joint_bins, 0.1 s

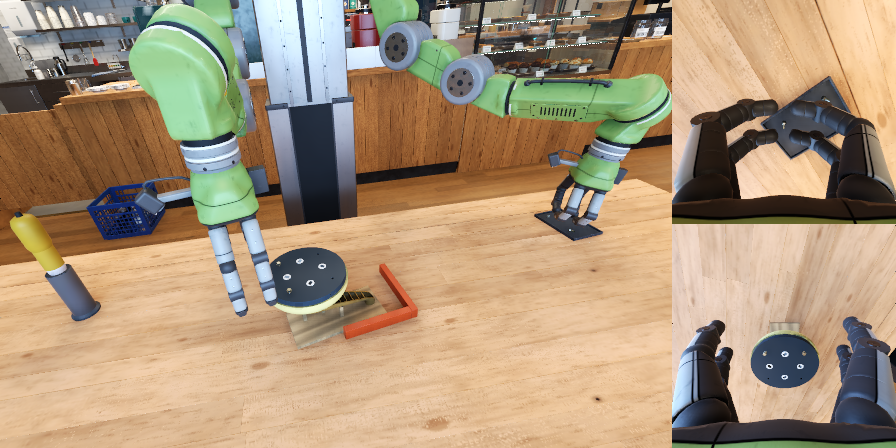R joints -5 32 18 65 66 -155 -124, 613 -149 165, 0 0 -100, -97 -26 0, 126, tips 18 -74 146, 18 74 147, -18 74 147, -18 -74 147. L joints 44 21 33 38 49 -126 -30, 441 514 34, -7 -18 -98, -86 52 -3, 12, tips 18 14 131, 18 -14 131, -18 -14 131, -18 14 131. Torso joints 716. Base. Camera 971 -53 437, -84 8 -53, 14 99 -7

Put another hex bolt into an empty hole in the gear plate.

128 128 128 128 128 128 128 255 128 128 128 128 128 128 128 128 128 128 128 128 128 130 125 127 125 131 125 23 128 128 128 128 128 128 128 128 128 128 128 128 128 128 128 128
